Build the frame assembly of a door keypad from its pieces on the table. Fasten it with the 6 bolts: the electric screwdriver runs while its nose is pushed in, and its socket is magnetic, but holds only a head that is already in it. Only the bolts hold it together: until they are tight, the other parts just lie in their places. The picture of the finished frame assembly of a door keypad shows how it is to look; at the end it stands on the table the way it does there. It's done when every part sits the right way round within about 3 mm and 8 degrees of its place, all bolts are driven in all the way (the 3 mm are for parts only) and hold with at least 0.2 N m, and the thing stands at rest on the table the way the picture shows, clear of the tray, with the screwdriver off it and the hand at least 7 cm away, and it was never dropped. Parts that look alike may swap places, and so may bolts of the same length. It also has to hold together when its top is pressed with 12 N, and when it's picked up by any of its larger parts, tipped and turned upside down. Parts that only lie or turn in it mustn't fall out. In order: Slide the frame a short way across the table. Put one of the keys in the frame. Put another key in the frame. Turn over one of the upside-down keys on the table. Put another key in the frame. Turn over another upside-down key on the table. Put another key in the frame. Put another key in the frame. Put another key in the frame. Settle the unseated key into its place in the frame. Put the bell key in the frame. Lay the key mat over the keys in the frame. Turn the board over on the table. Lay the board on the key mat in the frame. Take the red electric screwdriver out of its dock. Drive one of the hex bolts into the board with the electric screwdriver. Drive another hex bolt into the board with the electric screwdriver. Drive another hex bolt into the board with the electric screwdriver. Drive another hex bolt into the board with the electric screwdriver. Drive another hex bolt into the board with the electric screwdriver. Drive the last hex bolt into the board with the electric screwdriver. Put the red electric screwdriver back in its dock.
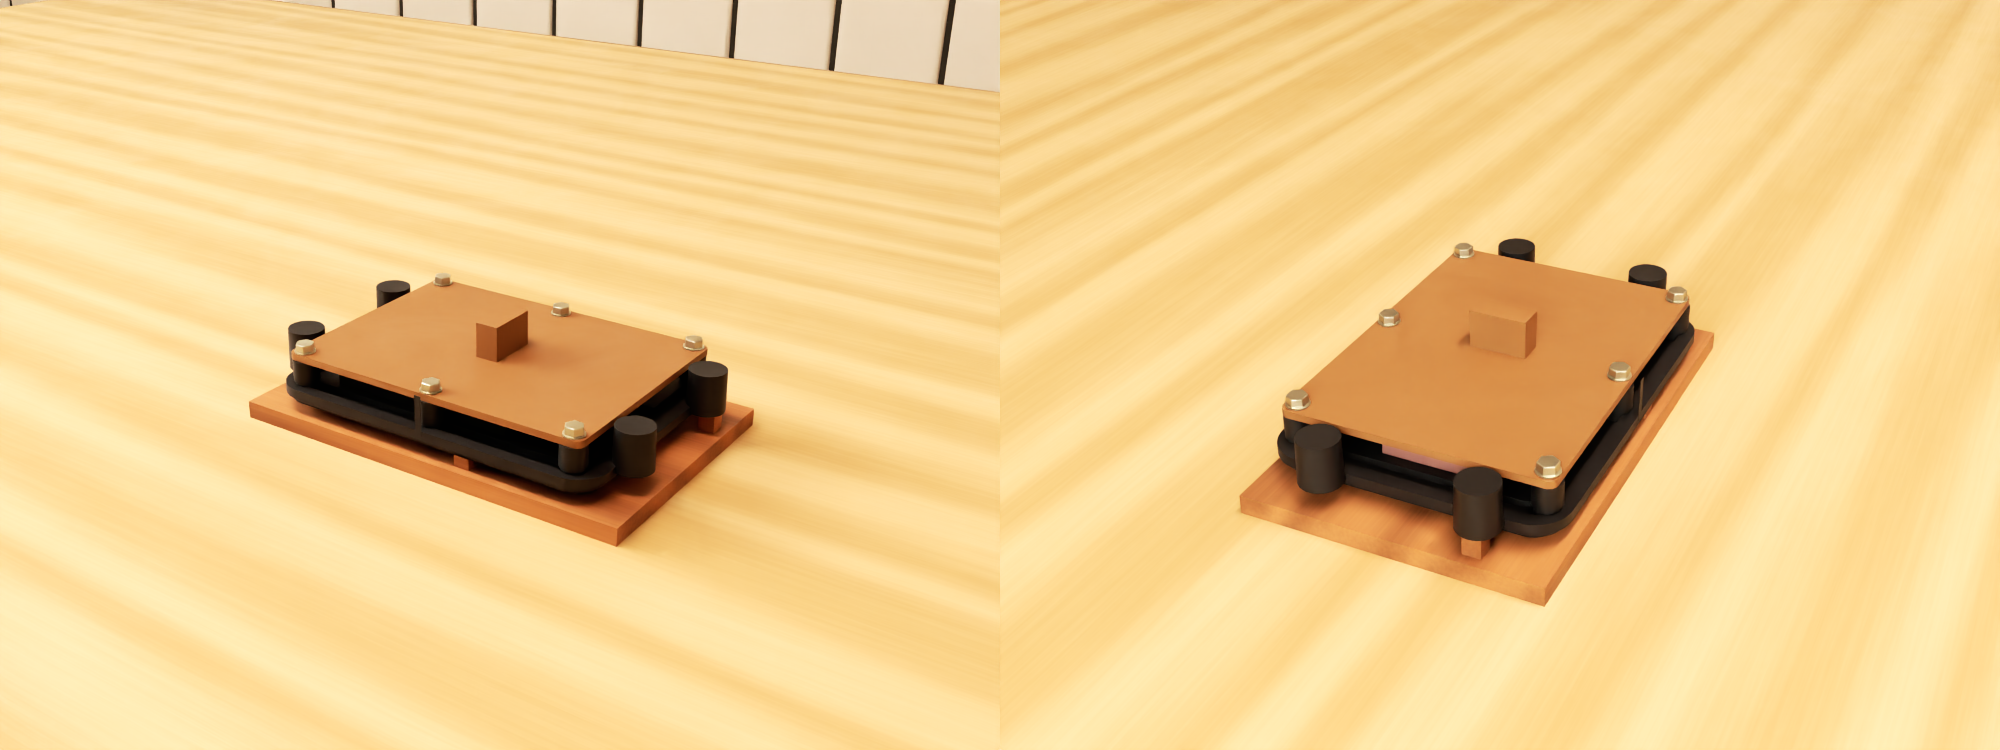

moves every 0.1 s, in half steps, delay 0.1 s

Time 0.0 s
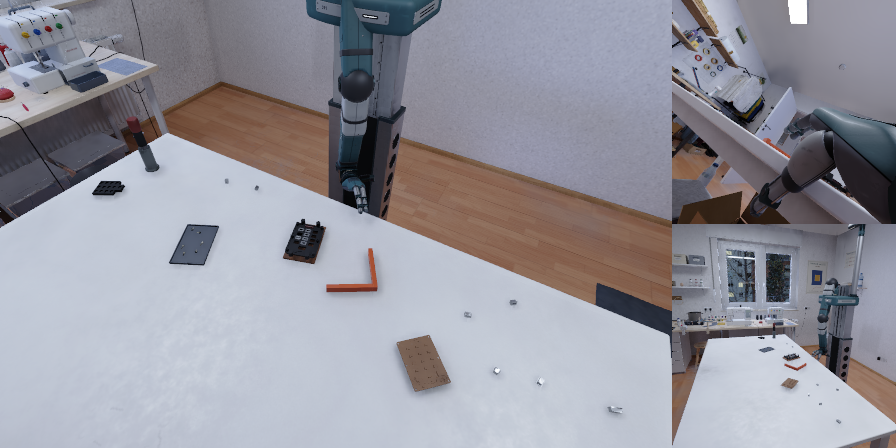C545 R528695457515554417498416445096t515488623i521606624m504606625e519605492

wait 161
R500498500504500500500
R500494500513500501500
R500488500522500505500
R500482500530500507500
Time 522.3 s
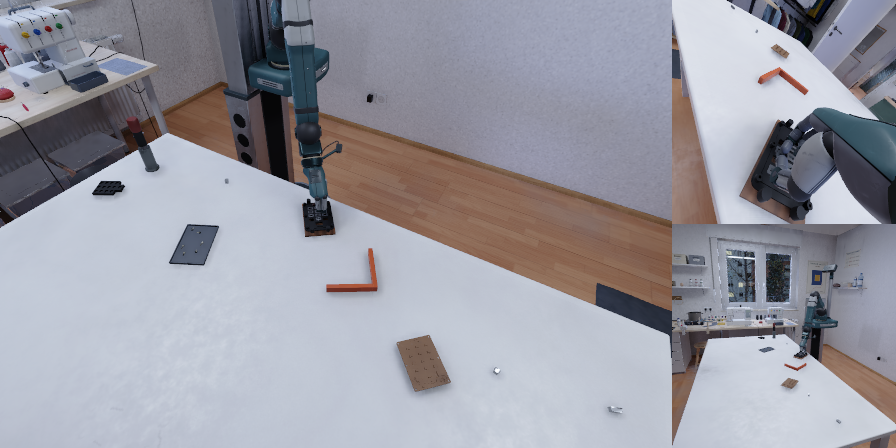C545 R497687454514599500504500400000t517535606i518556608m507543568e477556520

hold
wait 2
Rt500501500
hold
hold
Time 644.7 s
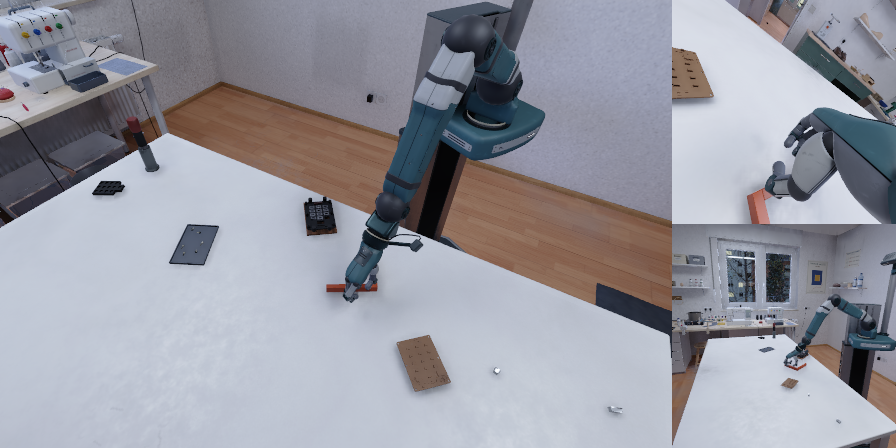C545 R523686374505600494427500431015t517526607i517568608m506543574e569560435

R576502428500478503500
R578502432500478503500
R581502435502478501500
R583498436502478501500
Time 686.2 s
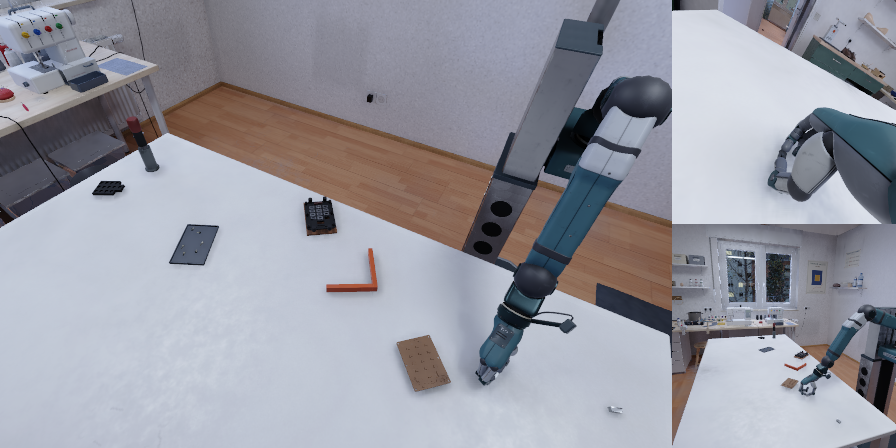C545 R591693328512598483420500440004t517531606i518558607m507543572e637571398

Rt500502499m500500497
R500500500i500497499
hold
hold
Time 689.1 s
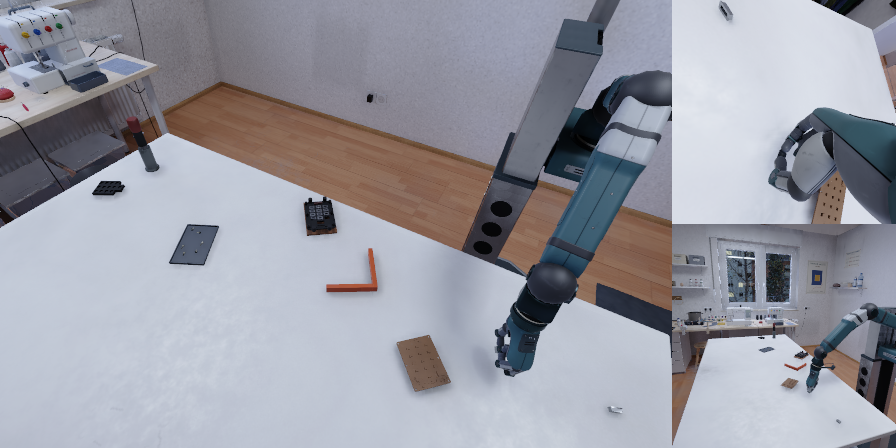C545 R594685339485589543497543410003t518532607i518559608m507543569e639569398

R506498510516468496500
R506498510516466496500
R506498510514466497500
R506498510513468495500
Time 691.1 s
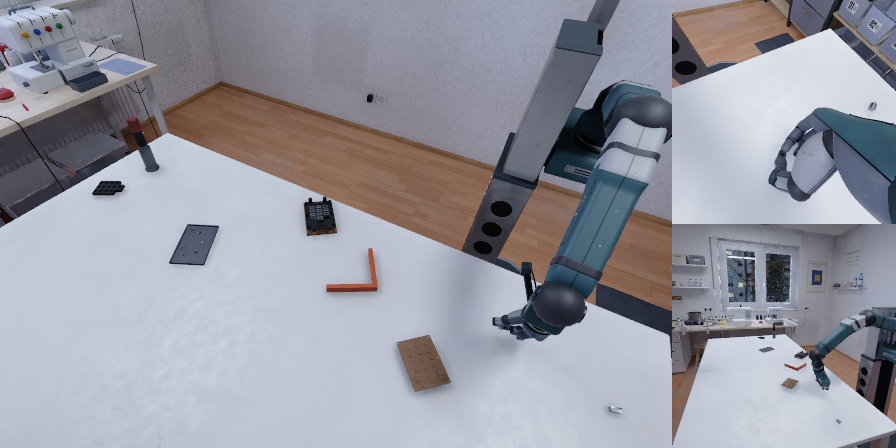C545 R600683351455583533587549496003t517532607i518559608m507543569e639578394

R507496512506468483500
R507496512506470483500
R510498513505470481500
R509498512505470481500
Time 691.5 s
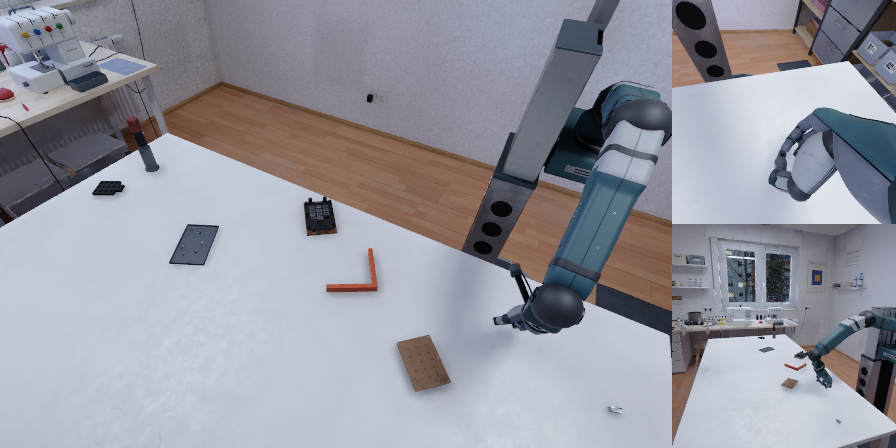C545 R601682354459588526591537519003t517532607i518559608m507543569e639579393

R507498512503470480500
R507496512503470480500
R507496512502472478500
R506496510502472478500
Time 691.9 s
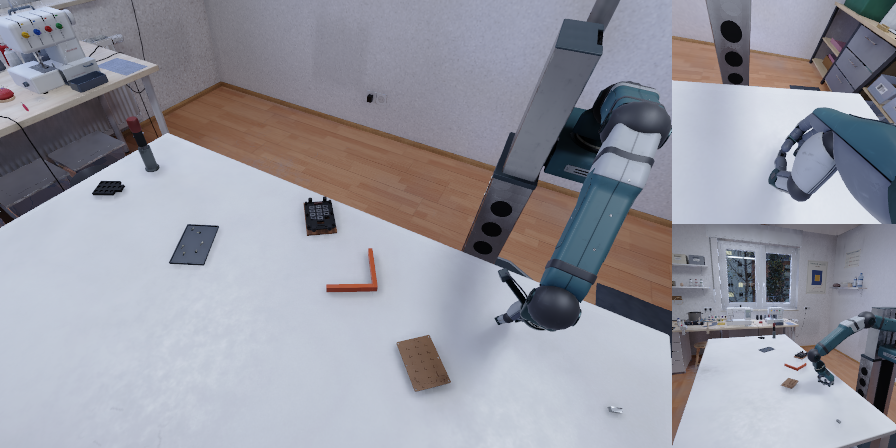C545 R603682356468593520589522541003t517532607i518559608m507543569e638581393

R504496511502474478500
R504496511502476478500
R505498509501480480500
R507500506500482483500
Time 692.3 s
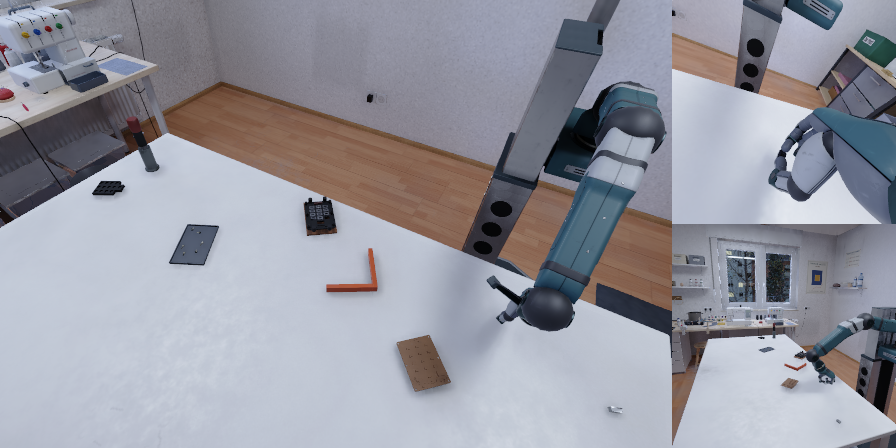C545 R604681359481597516581507558003t517532607i518559608m507543569e637583393

R505498507501484485500
R502498506501492491500
hold
hold
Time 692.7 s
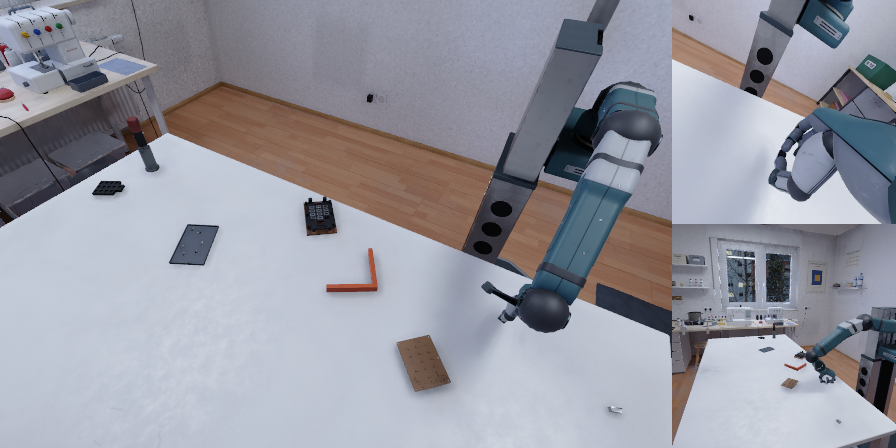C545 R605681360488598514576500565003t517532607i518559608m507543569e637584393

R502500499
hold
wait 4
R504500499500498500500 B494500507
R516500492500496500500 B481500523
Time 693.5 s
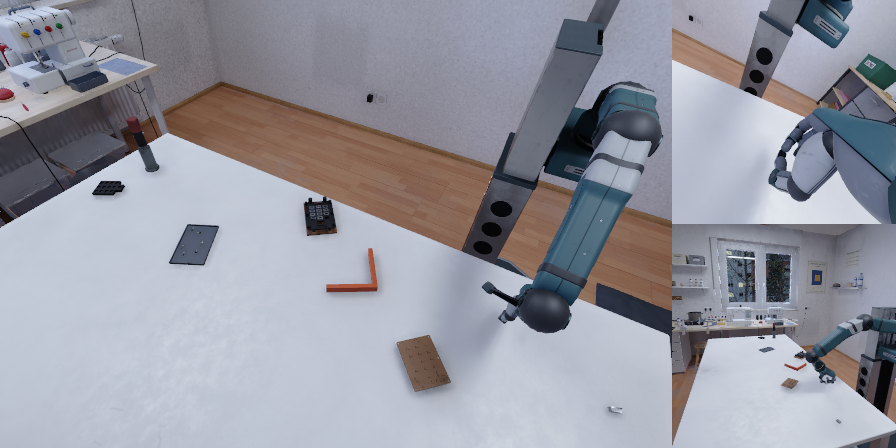C545 R606681360488598515576500565003t517532607i518559608m507543569e637584393

R532500483500490500500 B465499541
R546500479500488500500 B455498553
R545500482500488500500 B453498555
R527500491 B459498548
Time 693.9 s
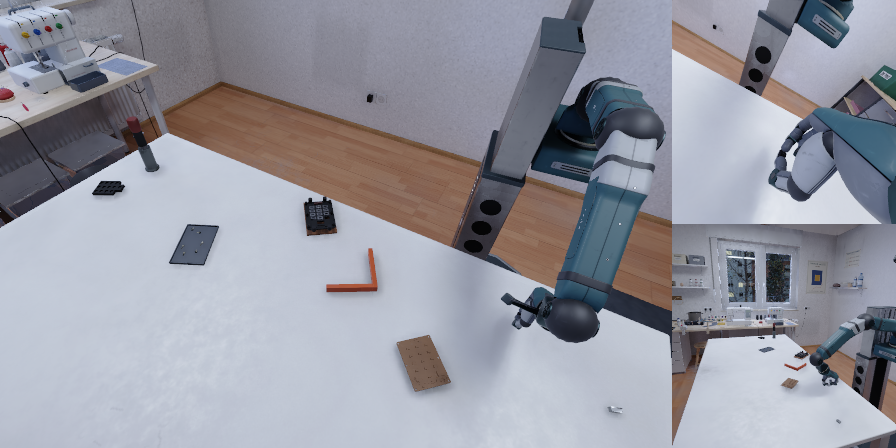C545 R613681356486598512564500577003t517532607i518558608m507543569e638583394

R496498501500500500500 B471499534
R467498508500508500500 B486500513
R441500514500514500500 B489500490
R428502520500516500500 B478500470
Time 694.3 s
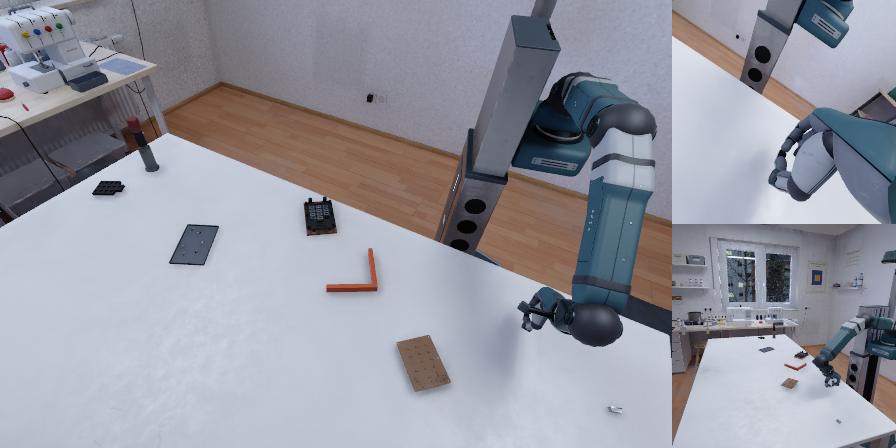C545 R613681357485598511556500583003t517532607i518558608m507543569e634583396

R419500526500518498500 B464501454
R426500529500516500500 B456502444
R452500524500512500500 B455502444
B461502454
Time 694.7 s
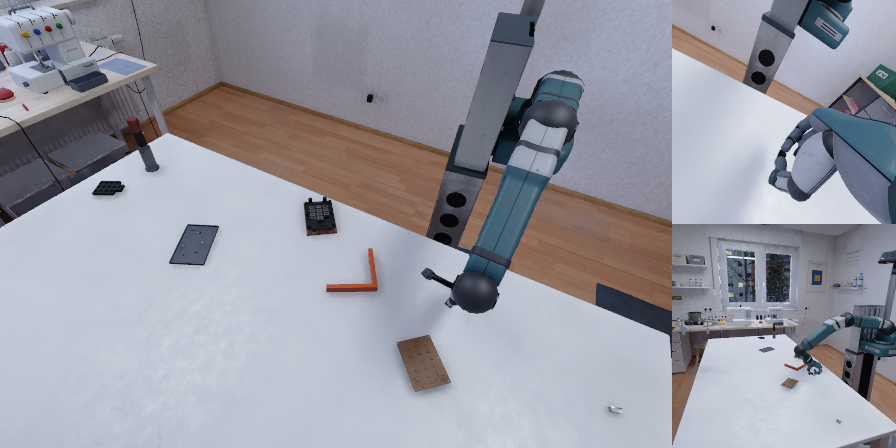C545 R570681373488598514575499567003t517532607i518558608m507543569e602586408

R515500493500498500500 B474501469
R538498477499492503500 B489500486
R550498469499488503500 B499500491
R534498478 B501500482
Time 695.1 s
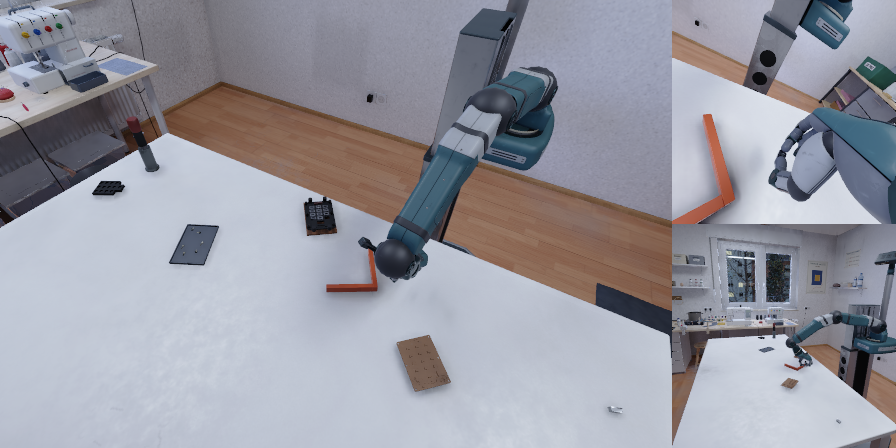C545 R549681386489598515581500559003t517532607i518558608m507543569e584586417

R498500501500500500500 B500500467
R472500521499508498500 B500500454
R463500530500510500500 B500500444
R466500531500510500500 B500500436
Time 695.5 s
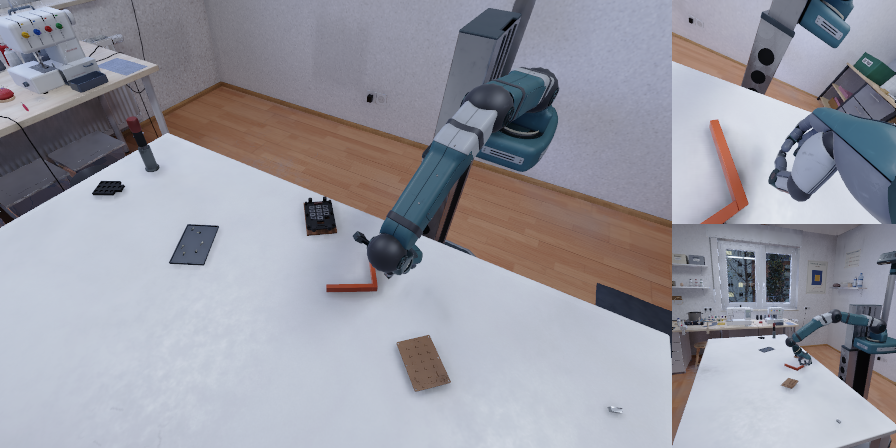C545 R542681392490598516585500553003t517532607i518558608m507543569e579585420

R472500528500508500500 B500500430
R481500522500506500500 B500500426
R487500517500506500500 B500500424
R495500509 B500500426
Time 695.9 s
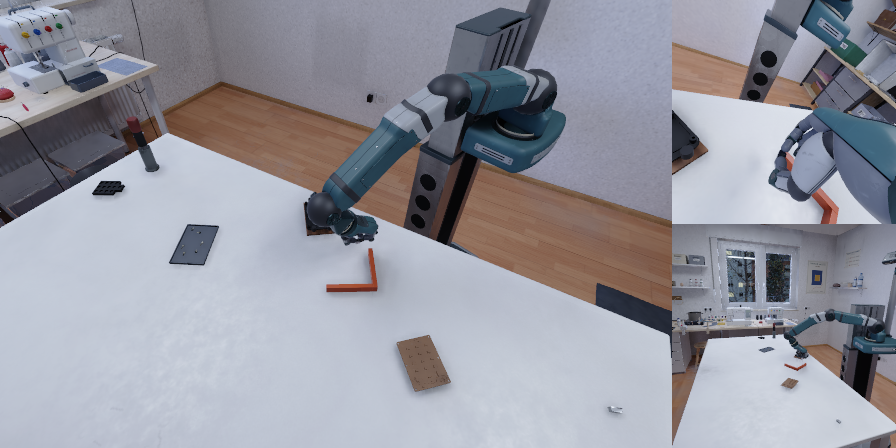C545 R519681418495598518596500528003t517532607i518558608m507543569e562586436

R500500500500500500500 B500500431
R506498491500498500500 B500500437
R509500481500496500500 B500500445
R511500473500494500500 B500500455
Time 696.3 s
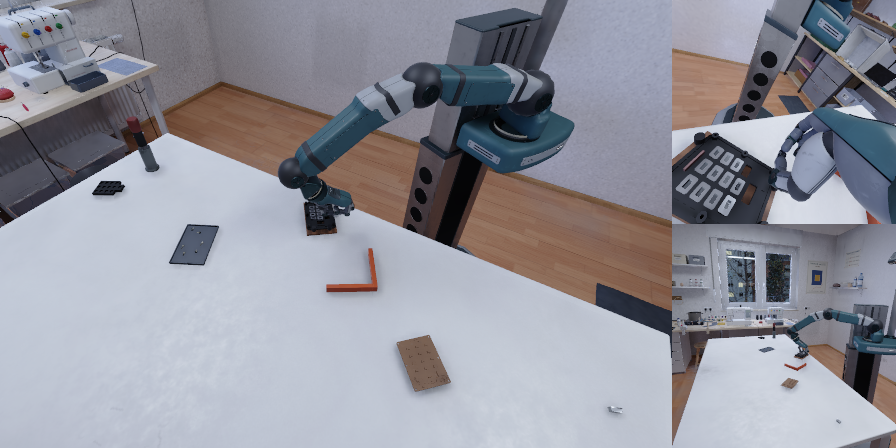C545 R506681443499598519600500506003t517532607i518558608m507543569e552587451

R513500465500492500500 B500500468
R516500460500490500500 B500500481
R516500453500490500500
R516498456500490500500
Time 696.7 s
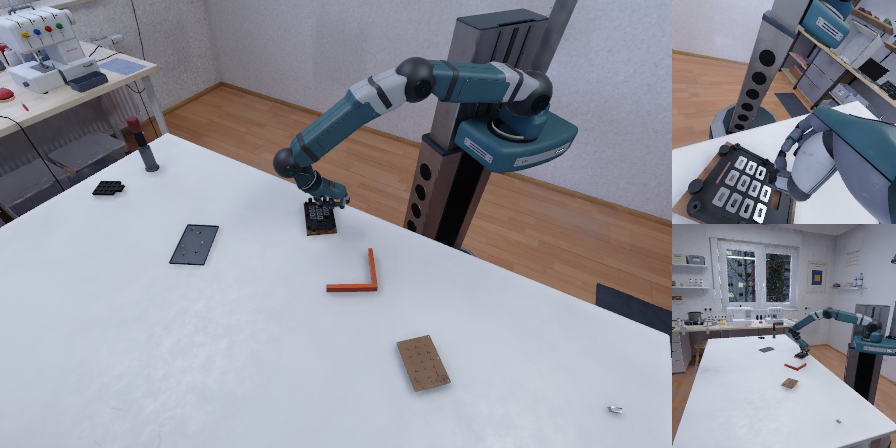C545 R504681448500598519600500502003t517532607i518558608m507543569e550586454

R514498466500492500500
R508500484
R502500494500498500500
hold
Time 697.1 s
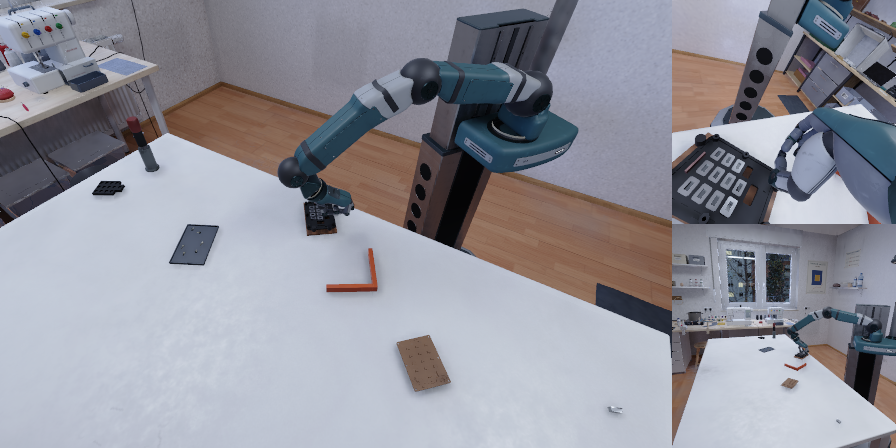C545 R507681441499598519600500507003t517532607i518558608m507543569e552584449

hold
hold
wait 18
Ri501496498
hold
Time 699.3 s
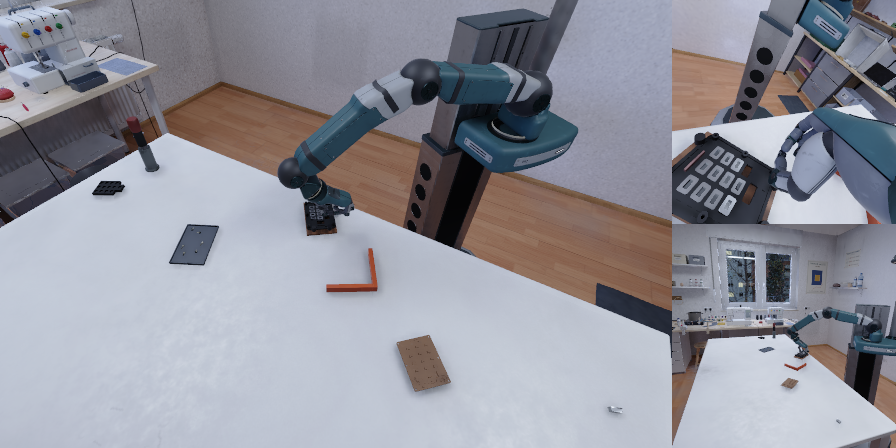C545 R507681440499598519600500508003t517532607i518558608m507543569e552585449

hold
hold
Ri500497498
hold
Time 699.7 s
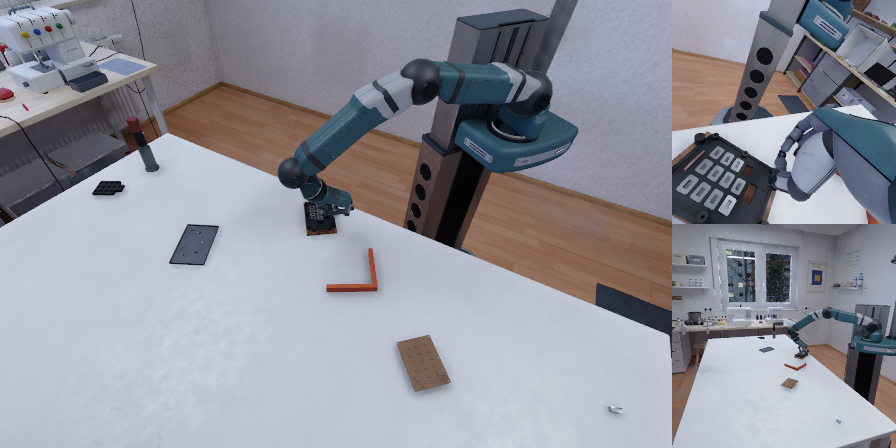C545 R507681440499598519600500508003t517532607i519558608m507543569e552585449

Rt500501499
hold
hold
hold
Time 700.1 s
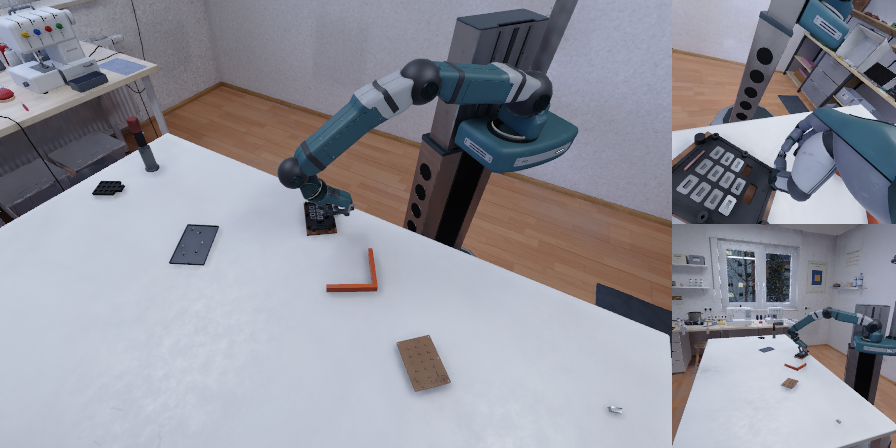C545 R507681440499598519600500508003t517532607i518558608m507543569e552585449

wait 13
Ri500497499
hold
hold
hold
hold
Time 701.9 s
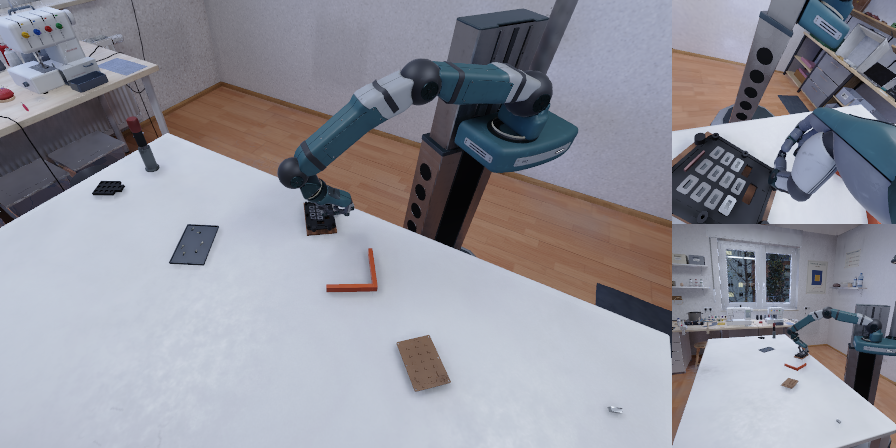C545 R507681440499598519600500508003t517532607i518558608m507543569e552585449

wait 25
Rt500502499
hold
hold
hold
hold
hold
hold
Ri500498499
hold
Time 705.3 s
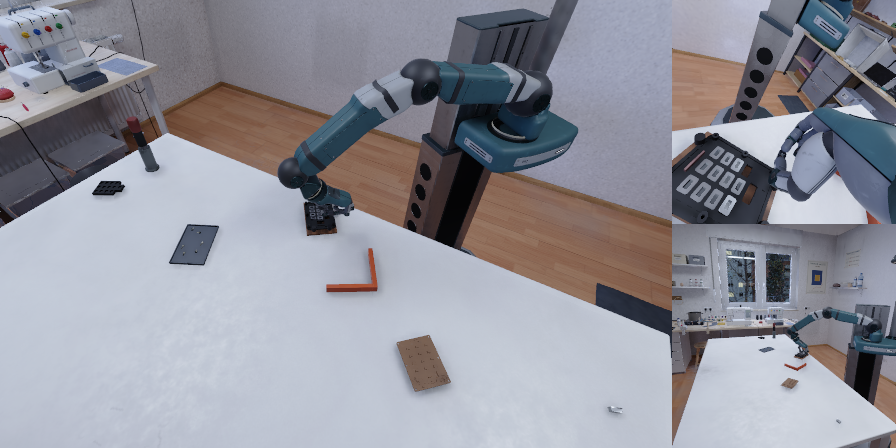C545 R507681440499598519600500508003t517532607i518558608m507543569e552585449

hold
hold
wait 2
R493502507
R481508519498504499500
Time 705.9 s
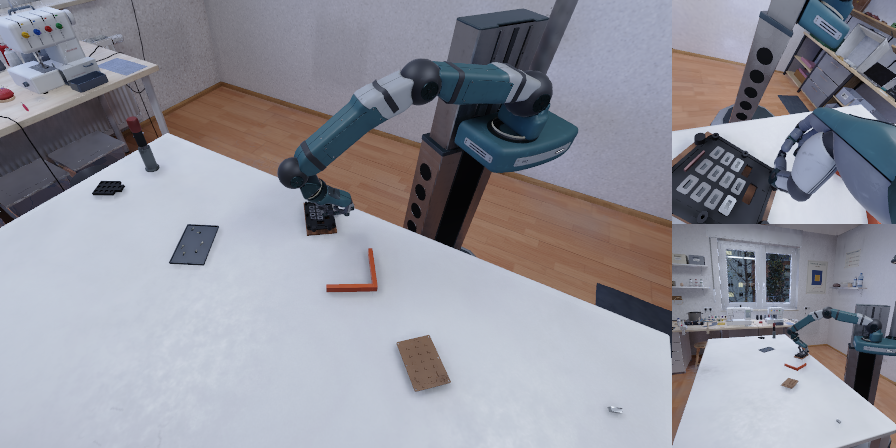C545 R507681440499598519600500508003t517533607i518558608m507543569e552585449

R473512528497504501500
R472516529497504501500
R480518520497504501500
R492526509
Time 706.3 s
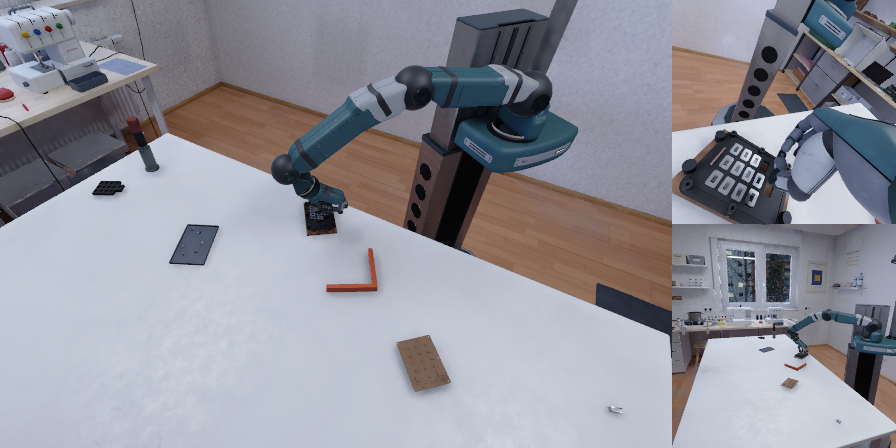C545 R502683446500599517600500505003t517533607i518558608m507543569e549591453

R499522502
hold
R500502500
hold
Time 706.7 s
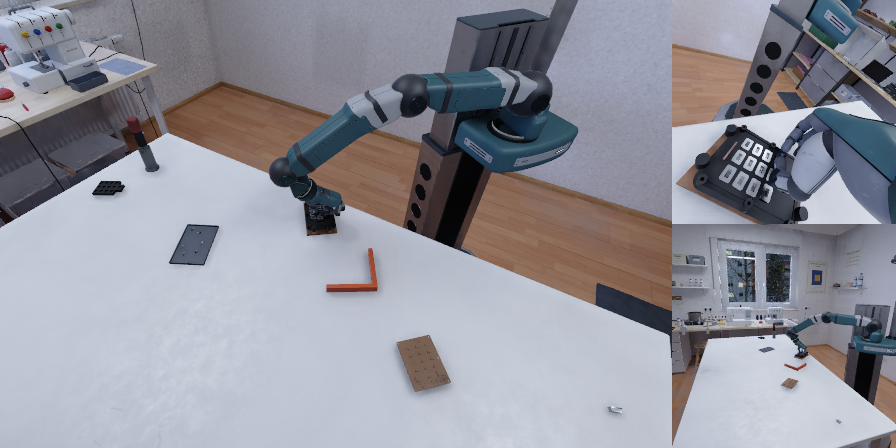C545 R500687447500599517600500504003t517533607i518558608m507543569e549595454

hold
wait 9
Rt500502498
hold
hold
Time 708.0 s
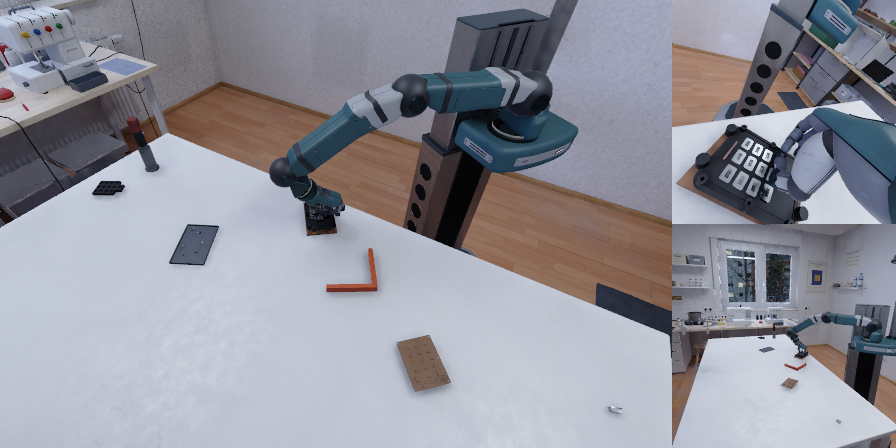C545 R500687447499599517600500504003t517533607i518558608m507543569e549595454

hold
hold
hold
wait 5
R500500500498498499500
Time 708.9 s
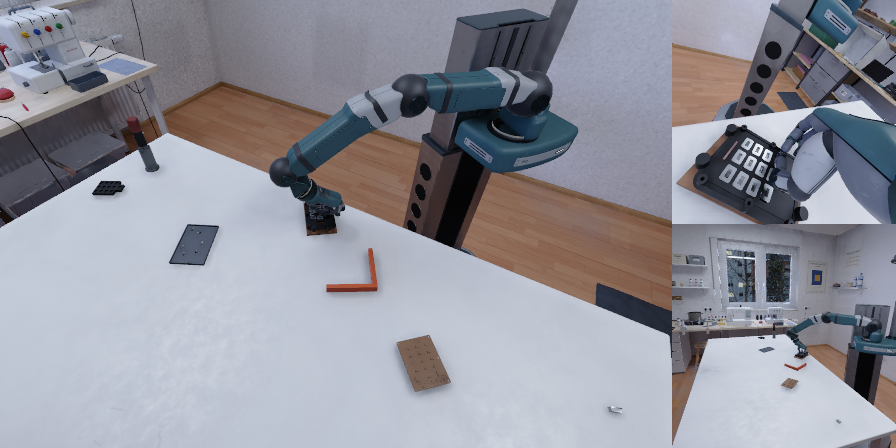C545 R500687447499599517600500504003t518533607i518559608m507543569e549595454

R498502499497496501500
R498504499497496501500
R500506500
R502506501
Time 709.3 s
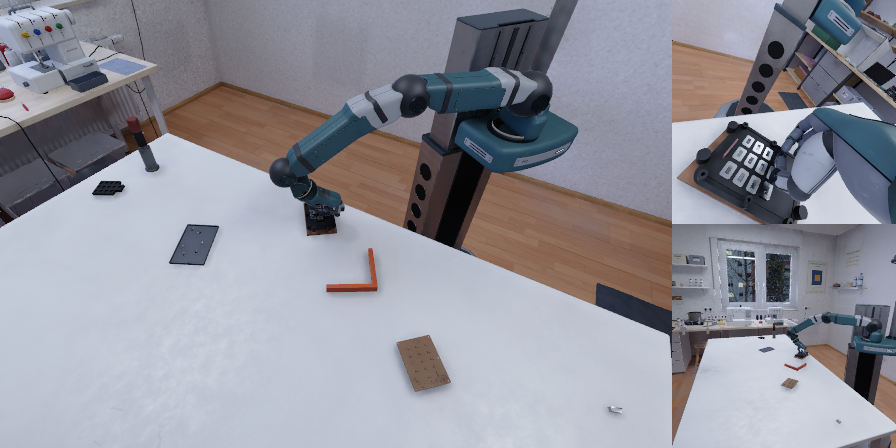C545 R500688447499599515600500506003t518533607i518559608m507543569e549595454

R500506500
hold
hold
R501500498
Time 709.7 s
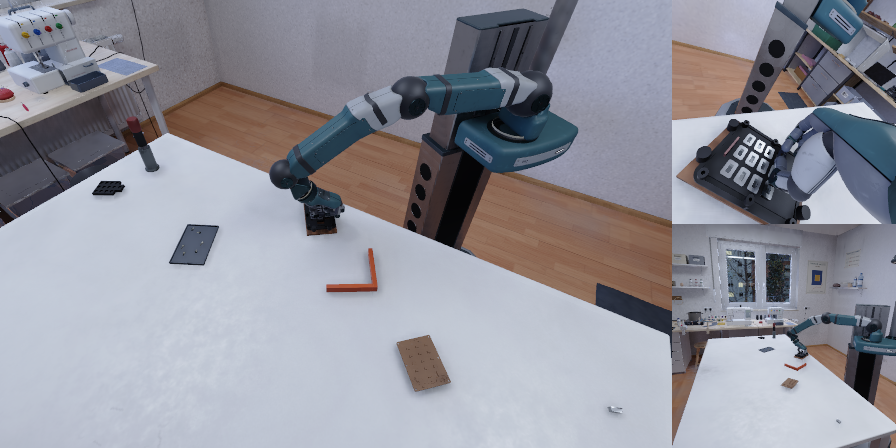C545 R500689447499599515600500506003t518533607i518559608m507543569e548596454

hold
hold
R502502501
R501502503
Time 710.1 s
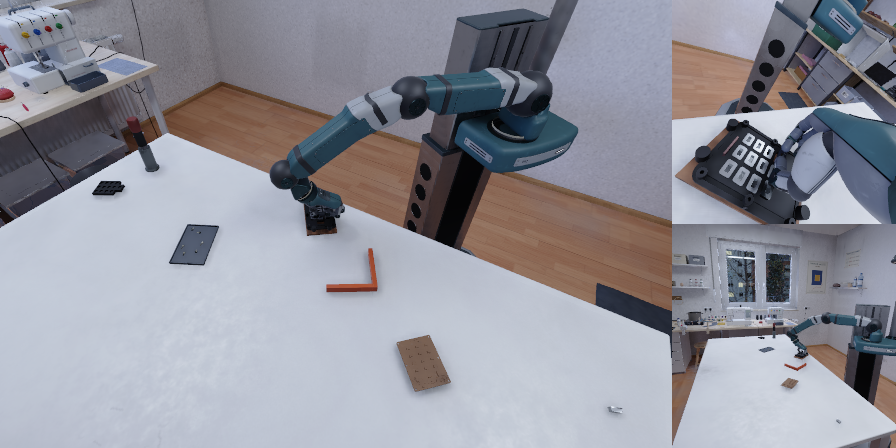C545 R500689447499599515600500506003t518533607i518559608m507543569e549596454

R501500503
hold
R499502502
R497502501
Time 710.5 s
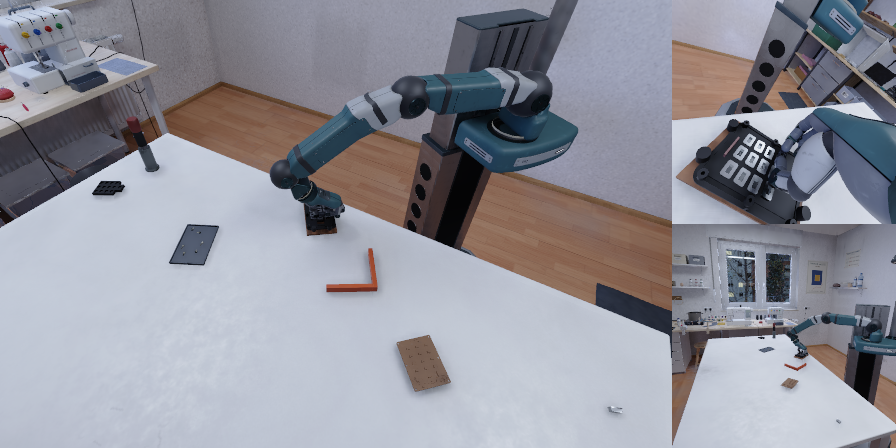C545 R500689447499599515600500506003t518533607i518559608m507543569e548596454

hold
R498500499
R499500497
hold
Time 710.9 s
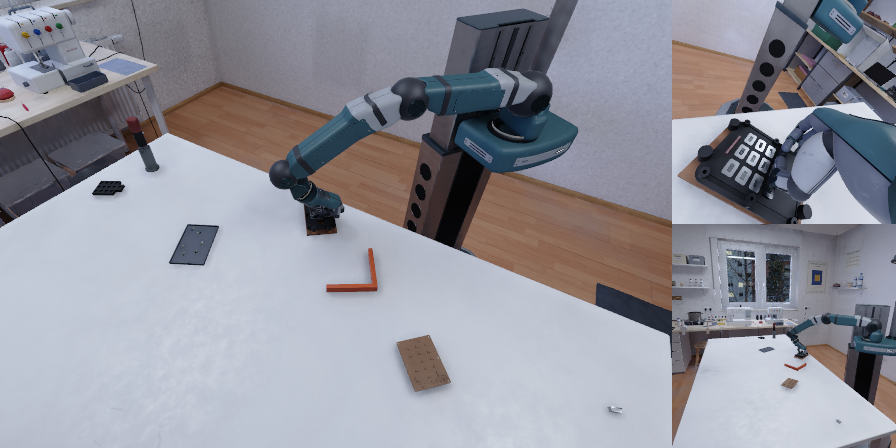C545 R500689447499599515600500506003t518533606i518559608m507543569e548597454

R501500498t500501499
hold
R502500501
R502502501
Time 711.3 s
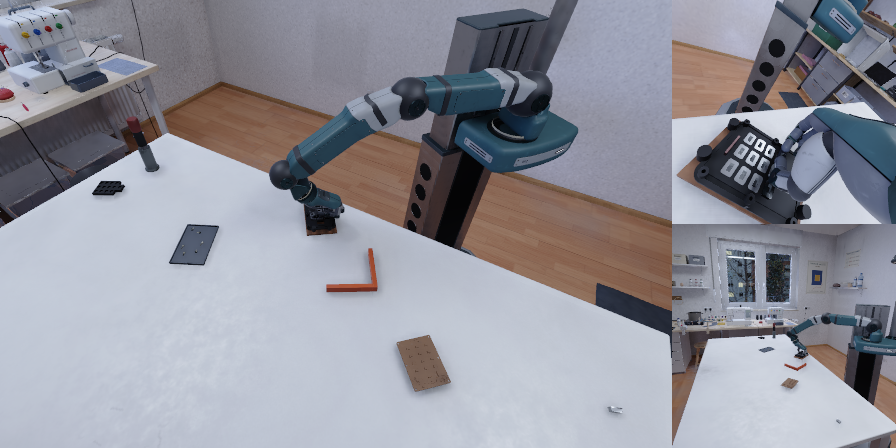C545 R500690447499599515600500506003t518533606i518559608m507543569e548597454

R500502500
hold
R500502500
hold
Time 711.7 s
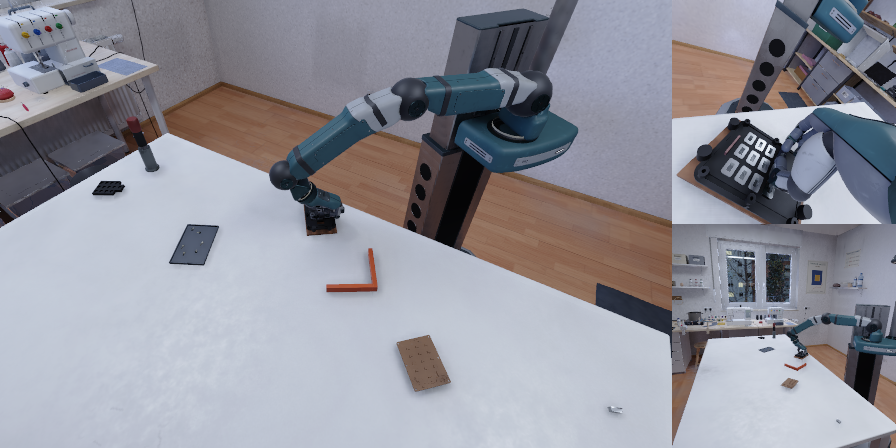C545 R500690447499599515600500506003t518533607i518559608m507543569e548597454

hold
hold
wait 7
R501500498
hold
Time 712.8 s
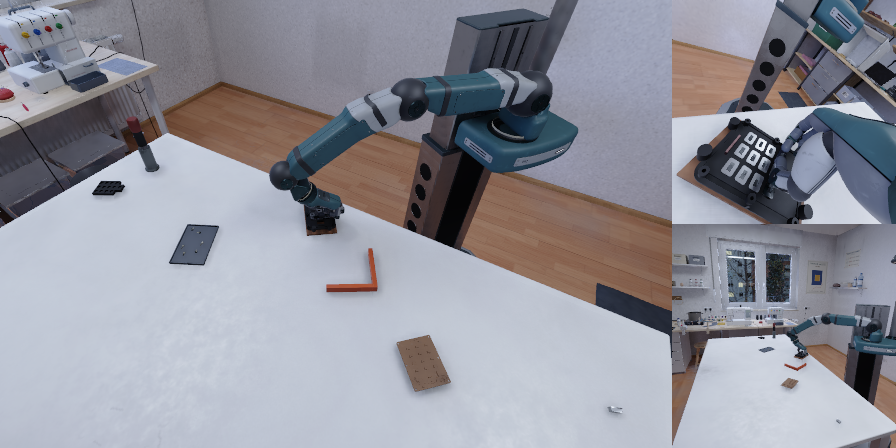C545 R500690447499599515600500506003t518533607i518559608m507543569e548597454

hold
hold
R502502501
hold
